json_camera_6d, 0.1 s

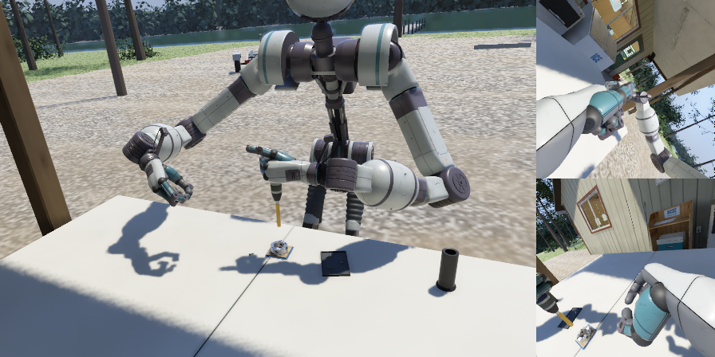R -234 58 1115, 81 57 16, -10 40 -91, 1, tips 24 43 133, 27 74 135, 9 54 92. L -14 -61 1123, -48 -32 81, 86 -32 38, 0, tips 84 -118 98, 32 -44 79, 7 -45 76. Base. Camera 675, -8 -92 -39
{"right": {"position": [-0.234, 0.058, 1.115], "rotation": [0.579, -0.721, -0.381, -0.103, 0.398, -0.911], "gripper": 0.001, "thumb": [0.024, 0.043, 0.133], "index": [0.027, 0.074, 0.135], "middle": [0.009, 0.054, 0.092]}, "left": {"position": [-0.014, -0.061, 1.123], "rotation": [-0.140, -0.889, -0.436, 0.864, -0.324, 0.384], "gripper": 0.000, "thumb": [0.084, -0.118, 0.098], "index": [0.032, -0.044, 0.079], "middle": [0.007, -0.045, 0.076]}, "base": [0.000, 0.000, 0.000]}

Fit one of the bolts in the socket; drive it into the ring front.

{"right": {"position": [-0.234, 0.059, 1.115], "rotation": [0.579, -0.721, -0.381, -0.103, 0.398, -0.911], "gripper": 0.001, "thumb": [0.024, 0.043, 0.133], "index": [0.027, 0.073, 0.135], "middle": [0.009, 0.054, 0.092]}, "left": {"position": [-0.050, -0.095, 1.099], "rotation": [-0.142, -0.891, -0.430, 0.864, -0.324, 0.386], "gripper": 0.000, "thumb": [0.083, -0.118, 0.099], "index": [0.032, -0.049, 0.074], "middle": [0.007, -0.049, 0.070]}, "base": [0.000, 0.000, 0.000]}
